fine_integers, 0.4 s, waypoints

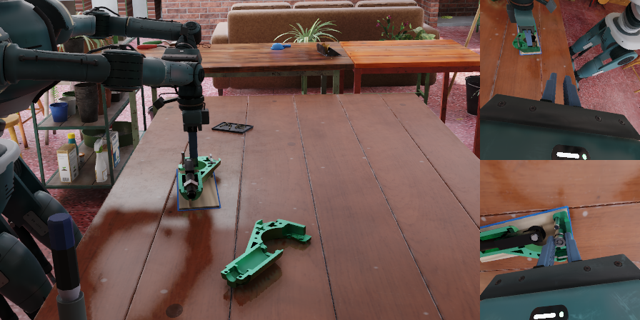R 454 124 57, 0 0 -100, -15 99 0, 21. L 373 375 189, -20 -80 -57, -97 24 0, 15. Base. Camera 654 -1425 591, -5 94 -34, 100 4 -2
45370,12411,5696,2415,-31297,-37,2070,37253,37463,18871,14018,-17968,7340,1477,0,0,0

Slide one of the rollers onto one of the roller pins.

45301,12529,4880,2414,-31302,-42,8,37248,37467,18873,14017,-17968,7342,1477,-10,-20,0
